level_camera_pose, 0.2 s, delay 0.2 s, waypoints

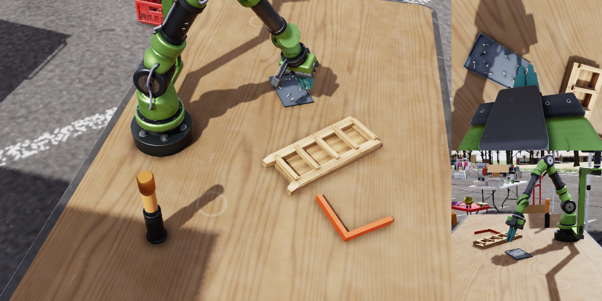R 250 814 1006, 42 88 23, 80 -23 -56, 6. Camera 888, 1 74 67, 100 -1 0
R563703502542588523580477444006

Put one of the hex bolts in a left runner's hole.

R570703488514598510584494446004
